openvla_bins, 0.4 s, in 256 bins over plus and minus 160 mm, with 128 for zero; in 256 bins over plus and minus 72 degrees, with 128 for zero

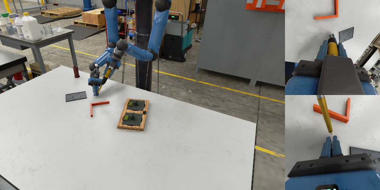R -343 -8 1401, 15 94 -32, -77 -9 -64, 7. L -240 -139 1290, -49 80 34, -87 -42 -26, 31. Base. Camera 791, 1 -83 -55

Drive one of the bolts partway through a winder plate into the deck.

126 120 131 128 128 128 24 134 123 124 128 128 128 0 128 128 128
